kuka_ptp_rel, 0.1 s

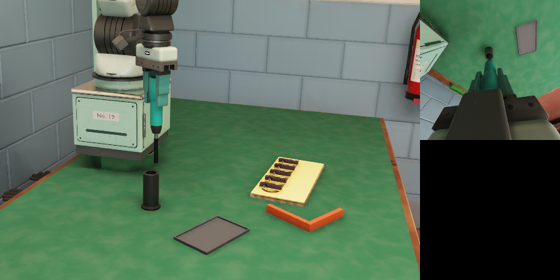R joints 90 11 41 136 -12 36 -96, 189 -277 271, 0 0 -100, 83 -56 0, 34. Camera 577 -1385 552, -21 93 -31, 97 24 4

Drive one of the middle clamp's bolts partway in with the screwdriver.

PTP_REL {A1 -3.89, A2 0.24, A3 -0.12, A4 -0.79, A5 -0.14, A6 0.56, A7 8.06}
GRIP(0.3)
